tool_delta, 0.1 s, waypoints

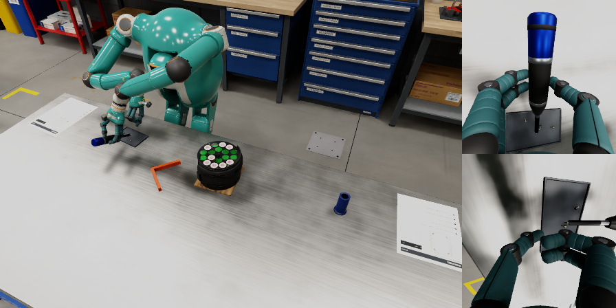R -474 969 1300, -14 94 -29, -42 -33 -85, 0, tips 0 0 146, 12 11 108, -12 11 109. L -553 919 1124, -42 87 -28, -81 -22 54, 28, tips 0 23 145, 12 -22 146, -12 -22 146. Base. Camera 1007, 0 67 74, 100 1 0

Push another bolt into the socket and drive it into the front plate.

R500500500500500500500t500499500i500501500m500500500 L506501498520501500486t500476490i500519492m500520492 B500500500
